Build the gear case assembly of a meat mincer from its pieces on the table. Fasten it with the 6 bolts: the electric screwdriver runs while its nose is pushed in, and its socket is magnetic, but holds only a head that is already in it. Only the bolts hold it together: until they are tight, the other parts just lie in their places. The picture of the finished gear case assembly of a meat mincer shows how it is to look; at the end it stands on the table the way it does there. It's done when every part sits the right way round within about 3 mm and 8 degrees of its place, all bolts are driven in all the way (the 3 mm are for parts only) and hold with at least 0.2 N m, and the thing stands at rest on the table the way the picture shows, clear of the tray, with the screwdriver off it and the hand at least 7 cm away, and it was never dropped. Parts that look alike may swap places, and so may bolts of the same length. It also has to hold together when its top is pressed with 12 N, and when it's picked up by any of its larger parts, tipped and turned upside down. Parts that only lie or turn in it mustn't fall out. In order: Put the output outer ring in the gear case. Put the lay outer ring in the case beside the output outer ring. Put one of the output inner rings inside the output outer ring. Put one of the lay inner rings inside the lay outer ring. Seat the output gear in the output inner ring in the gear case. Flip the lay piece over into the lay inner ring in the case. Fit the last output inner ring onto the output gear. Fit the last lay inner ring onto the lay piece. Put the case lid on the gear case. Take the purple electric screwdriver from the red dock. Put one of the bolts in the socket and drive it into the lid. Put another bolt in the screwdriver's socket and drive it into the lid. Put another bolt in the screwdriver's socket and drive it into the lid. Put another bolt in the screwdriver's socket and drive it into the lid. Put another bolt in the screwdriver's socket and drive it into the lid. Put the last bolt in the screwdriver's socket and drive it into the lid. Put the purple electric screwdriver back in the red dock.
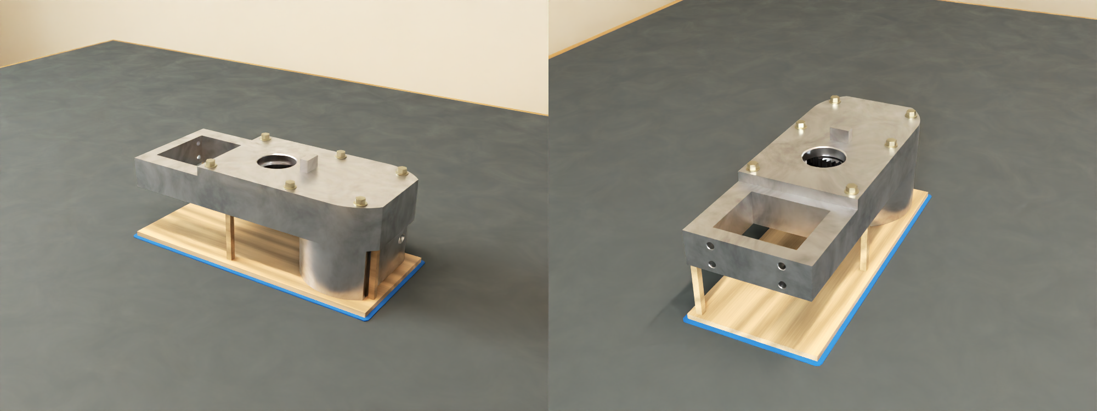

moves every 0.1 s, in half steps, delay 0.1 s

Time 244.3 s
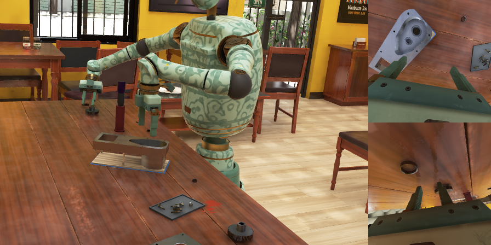C516 R390659829499575434600500498038e455586863 L477624637500600500540500408110e547575622

hold
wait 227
R498500505506500499500
R495500516520500498500
R493500529536500499500
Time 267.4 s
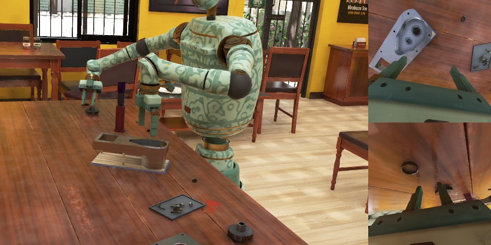C516 R390659830499577436600500499038e455586863 L477624637500600500540500408110e547575622

R492500541552500499500
R489498547561500499500
R486496551563500498500
R487498548558500498500
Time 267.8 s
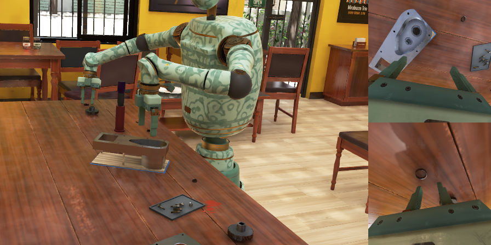C516 R387659838500595469600500498038e454580864 L477624637500600500540500408110e547575622

R491502541550500500500
R493510529537500501500
R497518515
R500520504
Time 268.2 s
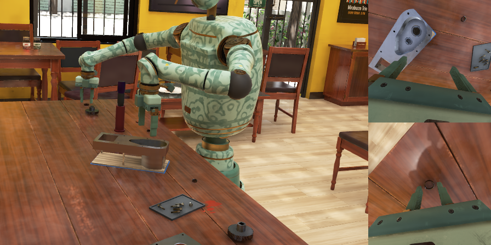C516 R385661846500600499600500498038e451579862 L477624637500600500540500408110e547575622

R501516502
R502510499
R502506499
hold
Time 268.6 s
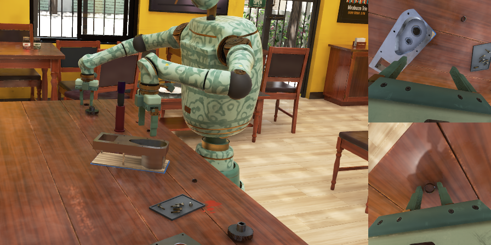C516 R385664846500600500600500498038e451581860 L477624637500600500540500408110e547575622

hold
hold
hold
hold
hold
R500502500500500500500
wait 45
R502496499
R502494499500500500497
R500496500500500500496
